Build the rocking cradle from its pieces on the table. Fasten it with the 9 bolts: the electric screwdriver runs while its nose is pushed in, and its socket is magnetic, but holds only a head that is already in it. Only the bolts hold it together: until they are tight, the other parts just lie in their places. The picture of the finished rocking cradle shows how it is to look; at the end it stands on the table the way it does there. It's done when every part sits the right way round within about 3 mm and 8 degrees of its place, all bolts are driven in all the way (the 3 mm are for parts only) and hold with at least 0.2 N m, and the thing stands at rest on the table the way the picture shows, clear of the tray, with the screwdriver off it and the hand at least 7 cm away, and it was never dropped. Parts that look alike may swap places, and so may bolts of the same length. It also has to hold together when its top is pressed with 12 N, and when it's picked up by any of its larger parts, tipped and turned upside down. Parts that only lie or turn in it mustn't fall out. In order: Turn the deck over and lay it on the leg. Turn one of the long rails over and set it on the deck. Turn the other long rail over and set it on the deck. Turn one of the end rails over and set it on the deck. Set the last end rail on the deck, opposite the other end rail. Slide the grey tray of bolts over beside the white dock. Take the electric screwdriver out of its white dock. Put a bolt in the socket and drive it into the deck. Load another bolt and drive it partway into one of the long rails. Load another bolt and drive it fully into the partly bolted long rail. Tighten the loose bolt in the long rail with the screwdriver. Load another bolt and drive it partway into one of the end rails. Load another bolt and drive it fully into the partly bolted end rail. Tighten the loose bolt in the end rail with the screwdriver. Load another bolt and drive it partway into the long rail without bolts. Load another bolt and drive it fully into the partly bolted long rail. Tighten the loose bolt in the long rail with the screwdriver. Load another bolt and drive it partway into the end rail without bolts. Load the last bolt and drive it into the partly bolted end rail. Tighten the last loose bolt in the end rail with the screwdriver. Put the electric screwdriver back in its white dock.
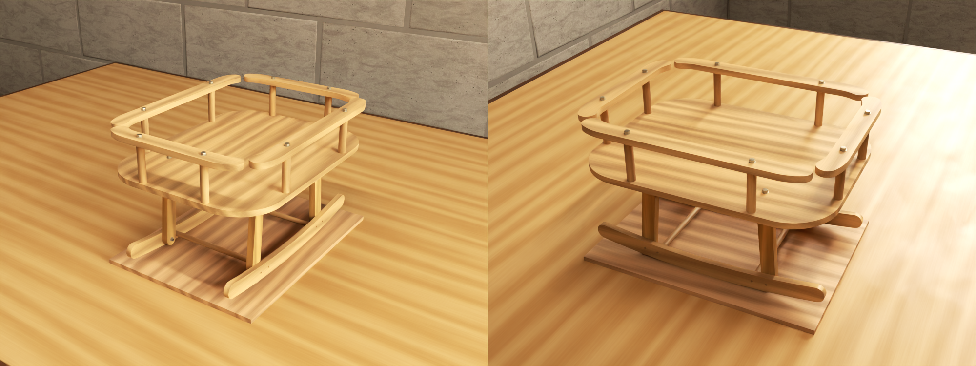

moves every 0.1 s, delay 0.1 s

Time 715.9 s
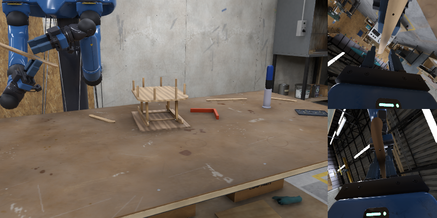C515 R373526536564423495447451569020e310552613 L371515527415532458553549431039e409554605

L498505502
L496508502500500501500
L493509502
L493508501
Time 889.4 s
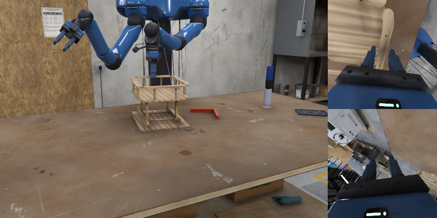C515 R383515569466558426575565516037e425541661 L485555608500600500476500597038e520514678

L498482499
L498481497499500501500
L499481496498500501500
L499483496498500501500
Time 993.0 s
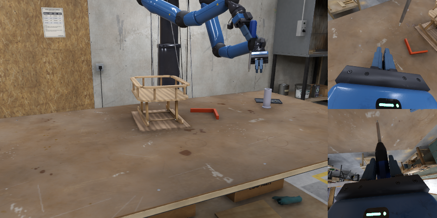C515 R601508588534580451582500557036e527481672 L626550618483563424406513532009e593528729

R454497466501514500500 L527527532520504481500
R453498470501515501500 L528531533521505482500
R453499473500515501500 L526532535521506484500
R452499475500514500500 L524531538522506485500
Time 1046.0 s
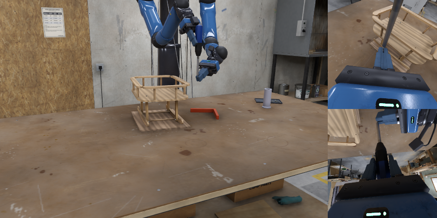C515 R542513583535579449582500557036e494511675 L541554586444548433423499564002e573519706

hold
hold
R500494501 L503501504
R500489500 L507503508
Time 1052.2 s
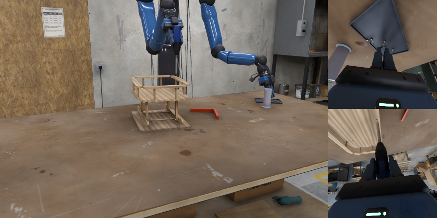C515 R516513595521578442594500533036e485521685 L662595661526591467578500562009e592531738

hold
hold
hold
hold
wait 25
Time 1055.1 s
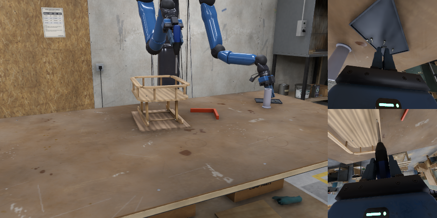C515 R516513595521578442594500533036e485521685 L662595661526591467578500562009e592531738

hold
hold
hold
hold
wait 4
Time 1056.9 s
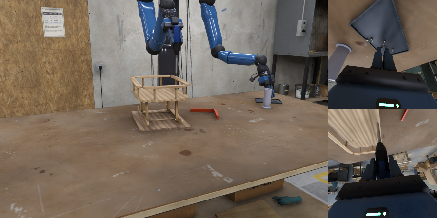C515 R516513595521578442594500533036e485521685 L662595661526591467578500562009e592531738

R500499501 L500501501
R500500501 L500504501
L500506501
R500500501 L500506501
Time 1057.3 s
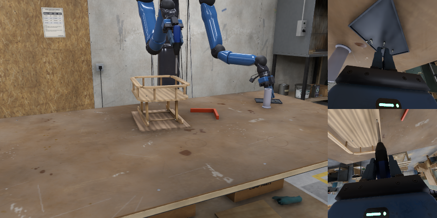C515 R516513595521578442594500533036e485521685 L662597661526591467578500562009e592531738

R499500501 L500506501
R499500502 L500505501
R499500502 L500503501
R500500501 L501502501
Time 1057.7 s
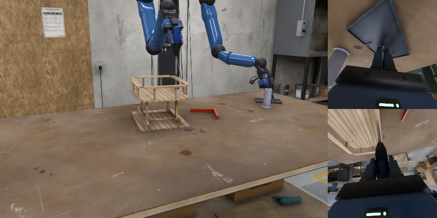C515 R516514595521578442594500533036e484521686 L662599662526591467578500562009e592531738

R500500500 L500502501
R500500500
R500500501 L499501500
R500501501
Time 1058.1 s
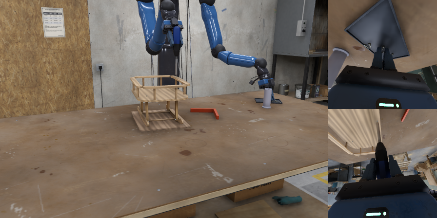C515 R516515595521578442594500533036e484522686 L662600662526591467578500562009e592531738

R500500501
hold
hold
hold
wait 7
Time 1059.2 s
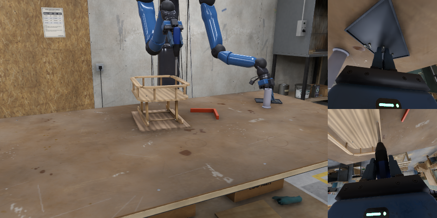C515 R516515595521578442594500533036e484522686 L662600662526591467578500562009e592531738

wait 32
L500501500500501500491
hold
R500500500
R500501500
R500501501
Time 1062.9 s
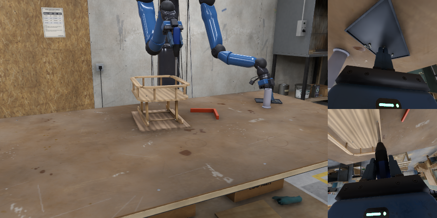C515 R516516595521578442594500533036e484522686 L662600662526591467579500562002e592531738

R500501501
L500501501
R500500500
hold
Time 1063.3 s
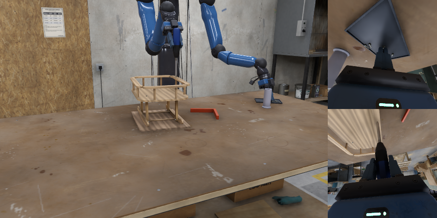C515 R516516595521578441594500533036e484522687 L662600662526591467579500562002e592531738

R500500500
hold
hold
hold
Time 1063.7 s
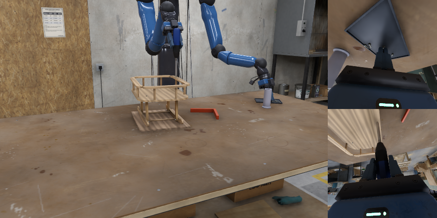C515 R516516595521578442594500533036e484522687 L662600662526591467579500562002e592531738

hold
hold
hold
hold
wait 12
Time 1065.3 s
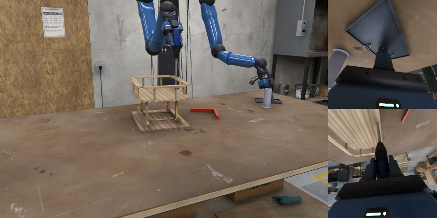C515 R516517595521578442594500533036e484522687 L662600662526591467579500562002e592531738

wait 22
L500499500
R500501500 L500491500
R500503501 L500481498
L500471495499499501500
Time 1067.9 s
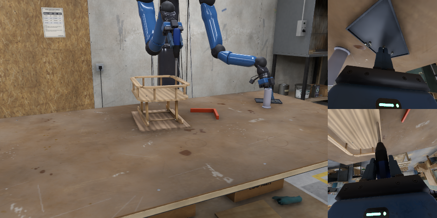C515 R516517595521578441594500533036e484522687 L662595662526591467579500562002e592531739

R499504500 L499465489498499503500
R500505499 L491461480497498506500
R500505499 L482462472496496508500
R500505499 L475468468495495511500
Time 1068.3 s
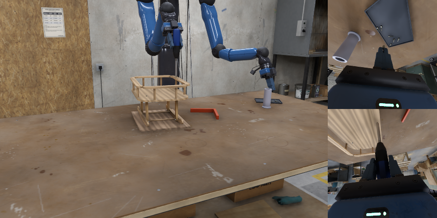C515 R516517595521578441594500533036e484523688 L659581655521591464576507564002e593530737

R500506499 L469476466494495514500
L464482465494494516500
R501504499 L460485466495494517500
L458488466496494517500
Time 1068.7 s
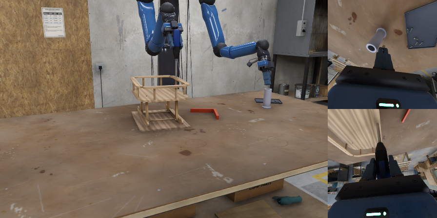C515 R516518595521578441594500533036e484523688 L643570638503590457565531570002e594528728

R500504499 L457491467497494518500
L456493467499494518500
L455495469500494518500
L454495473500494519500
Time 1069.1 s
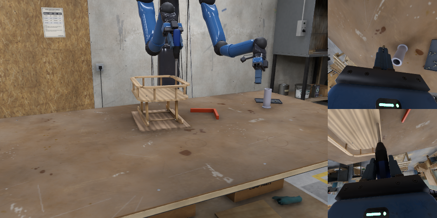C515 R516518595521578441594500533036e484523688 L625567625486588454549546574002e594525722

L453495477501494519500
L452496478503493519500
R500504500 L451497479504493519500
L450497481506493519500
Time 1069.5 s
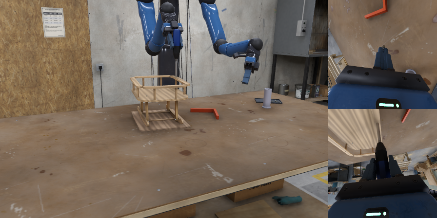C515 R516518595521578441594500533036e484523688 L601565613464582455523555580002e592522714

L448496483507493519500
R500504499 L447497485508493519500
L446497487509493520500
L447497490511493520500
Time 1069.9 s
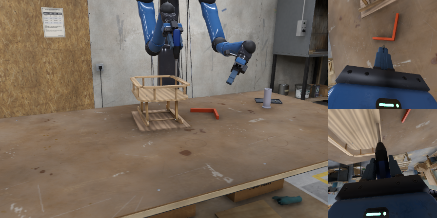C515 R516518595521578441594500533036e484523688 L577563606446573459498547588002e587518707

R500505500 L449496492512492519500
R500504500 L449495494513492518500
L449494496515493518500
R500504500 L452495497515493517500
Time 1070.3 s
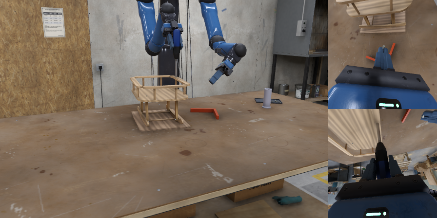C515 R516518595521578441594500533036e484523688 L554561603431564466476524594002e582515702

L457496498514493515500
L466497499512495512500
L476499499509497508500
R500501499 L488500500505498504500
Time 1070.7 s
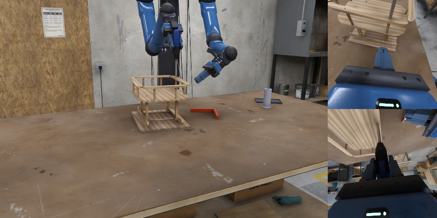C515 R516518595521578441594500533036e483523688 L539560603422556471466502594002e578513698

R500498499501499500500 L497500500
R501498500501496500500
R501498501500494500500
R500497501500496500500
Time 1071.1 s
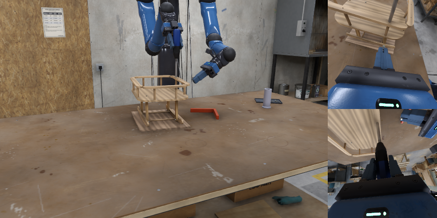C515 R516517595524578443592500538036e483523687 L538560602422555471465500594002e577513699

R499496501
R500494502
R500493502
R500493501
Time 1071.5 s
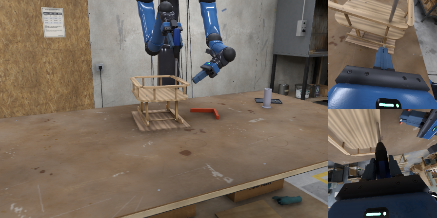C515 R516516595524579443592500539036e483522686 L538560602422555471465500594002e578513699

R500494501
hold
hold
hold
hold
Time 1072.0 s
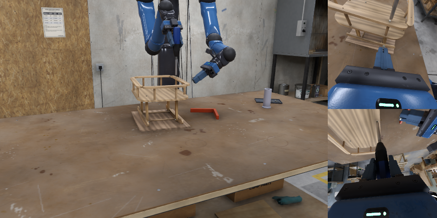C515 R516515595524579443592500539036e483522686 L538560602422555471465500594002e578513699

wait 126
R501497501 L500498500
R506489501500497500500 L500494500499501501500
R514481502500494500500 L500491500
R529479506500487500500 L500493501
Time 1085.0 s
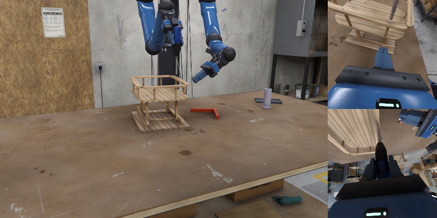C515 R517513595525579444591500541036e484521685 L538559602422555471466500594002e578513698

R542483509500481500500
R543494511500481500500
R534504511500485499500
R519512507500491499500 L499499500
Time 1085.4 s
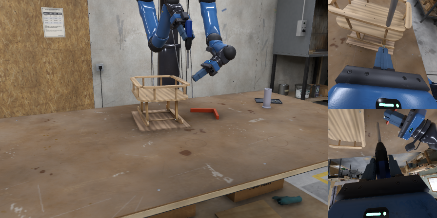C515 R535508599539579453577500564036e490517681 L538557602421555471466500594002e578513699

R505515503
R499510502
L499499501
R499499501
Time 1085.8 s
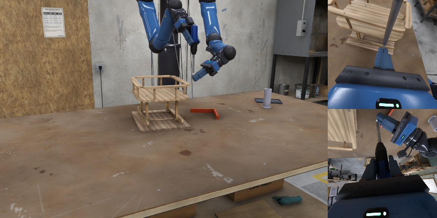C515 R538513600542579455574499568036e489519683 L537557602421555471466501594002e578513699

hold
hold
R500499500
L500499500
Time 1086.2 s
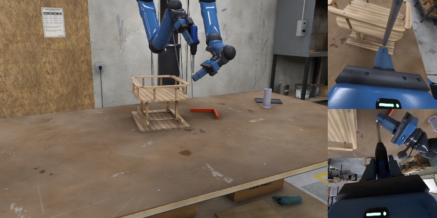C515 R538513600542579455574499568036e489519683 L538557602421555471466500594002e578513699

R500498501 L500498500
hold
hold
hold
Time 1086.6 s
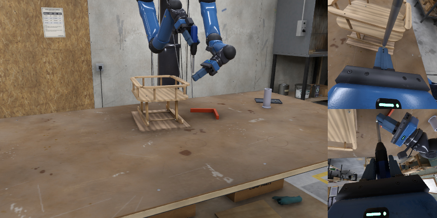C515 R538513600542579455574499568036e489519683 L538557602421555471466501594002e578513699

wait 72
L501499501
L502498501501500500500
L502497501501499500500
L500496500501498500500
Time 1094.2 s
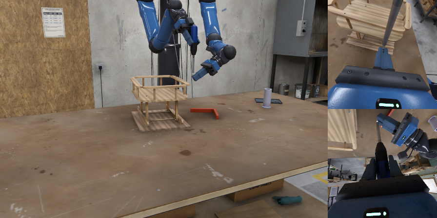C515 R538513600542579455574499568036e489519683 L538556602421555471466500594002e578513699

L499497501
L500497501
L500497501
hold
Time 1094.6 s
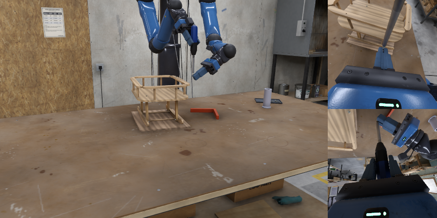C515 R538513600542579455574499568036e489519683 L538555602422555471464499593002e578513699

L500499500
L500498500
hold
L499498501
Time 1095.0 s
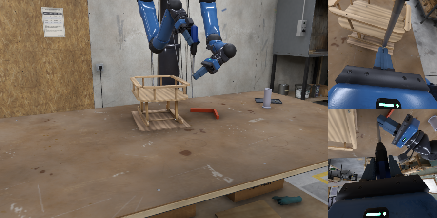C515 R538513600542579455574499568036e489519683 L538555602422555471464499593002e578513699

L499498501
L500498501
hold
hold
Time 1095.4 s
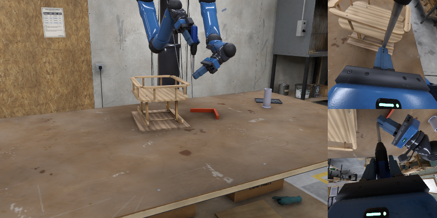C515 R538514600542579455574499568036e489519683 L538554602422555471464499593002e578514699

R500498501499500500500
hold
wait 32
L500499501500500500515
L500500501500500500508
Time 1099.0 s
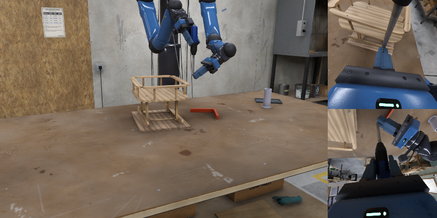C515 R538514600542579455574500568036e489519683 L538554602422555471464499593002e578514699

hold
hold
hold
hold
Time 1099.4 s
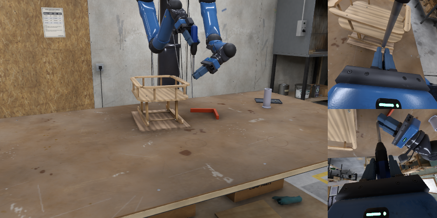C515 R538513600542579454574500568036e489519683 L538554602422555471464499593009e578514700

hold
R499495501 L503501501
R499489501 L508503503
R498485495500501500500 L516502504498500499500
R497484487500503500500 L525498503496500496500
R495486475500506500500 L534497503494501492500
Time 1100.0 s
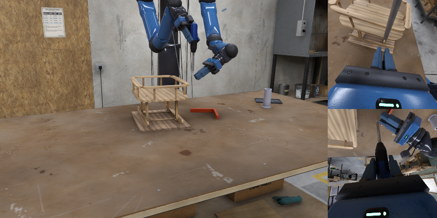C515 R537510599542579454574500567036e490517681 L542555603422555470464500593009e579514701

R492488464500509499500 L543500505492502488500
R489490458500510499500 L548504505491503486500
R485491455500511500500 L550508505490503484500
R483494454500512500500 L551509506491503483500
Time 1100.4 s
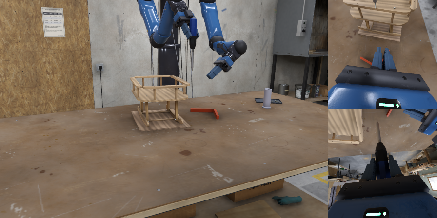C515 R534505582535579450583499556036e491506669 L563556605433565464469520593009e586517706

R483498455499512500500 L552509508492504483500
R485505462499510500500 L553508511493504483500
R487512472499507500500 L552508514494504483500
R491516483499504500500 L551507514494504482500
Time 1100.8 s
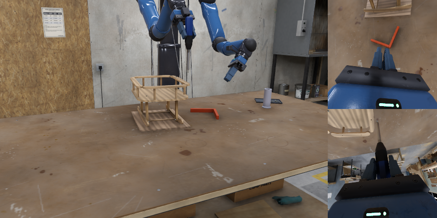C515 R527506563526579445591499542036e490499662 L587560610449576459482537591009e591519710

R495516494 L549507513495505482500
R497511500 L549507515497505482500
L549507517498505482500
R499499501 L548507518499505482500
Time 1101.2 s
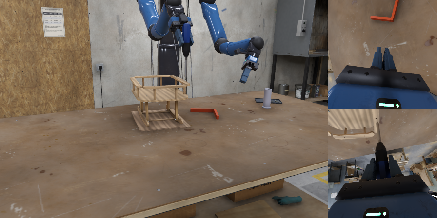C515 R525513560525579444592499540036e489500663 L609564616468585458501545589009e594521714

L547507520500505483500
L547506522501506483500
L548505524502506483500
L547506527503505484500
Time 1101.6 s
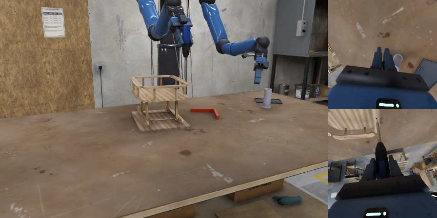C515 R525513560525579444592499540036e489500663 L630567626487591460521542588009e598522718

L544509529504505484500
L543510530505505484500
L543510532506505485500
L542511533507505486500
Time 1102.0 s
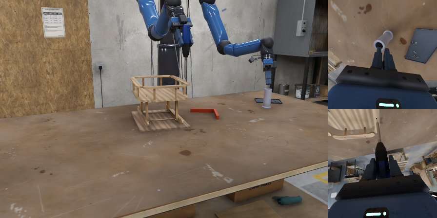C515 R525513560525579444592499540036e489500663 L650571639506594467537529588009e600524723

L539514533507505487500
L536520533508505487500
L533525532508505488500
L525530528507504491500
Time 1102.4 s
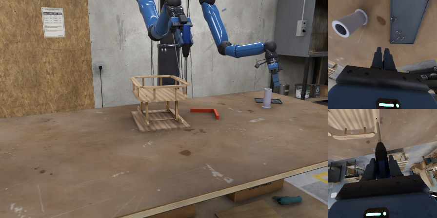C515 R525513560525579444592499540036e489500663 L668579654522595477548510587009e601525728

L515535523505503494500
L507533515503502496500
L501526508
L499515503
